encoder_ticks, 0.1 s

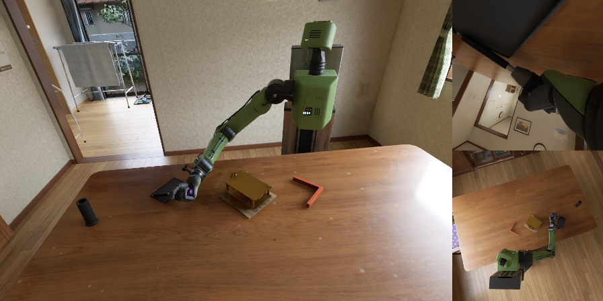R joints 0 49 87 -4 -114, 596 -502 848, 83 -25 51, 55 18 -81, 0, tips 35 63 103, 20 37 68, 6 36 68, -10 33 62. Torso joints 552. Base. Camera 1207 -94 1440, -82 -25 -51, -26 96 -6
2044,2602,3037,2004,747,0,35,63,103,20,37,68,6,36,68,-10,33,62,552,0,0,2048

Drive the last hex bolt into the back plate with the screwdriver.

2042,2610,3034,2011,761,0,34,66,102,21,46,57,6,47,60,-11,44,53,552,0,0,2048
